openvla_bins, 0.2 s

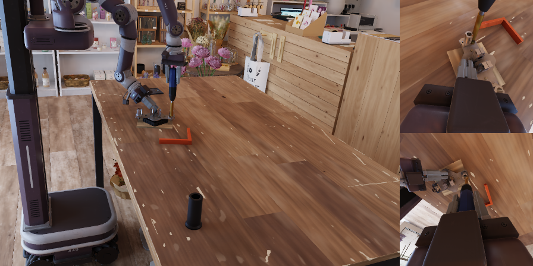R -116 -228 1626, -6 90 44, 99 13 -12, 35. L -205 -110 1734, 69 72 -9, -45 33 -83, 3. Base. Camera 1426, 7 -91 -40

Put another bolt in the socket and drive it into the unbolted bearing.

128 128 128 128 128 128 65 128 128 128 128 128 128 18 128 128 128
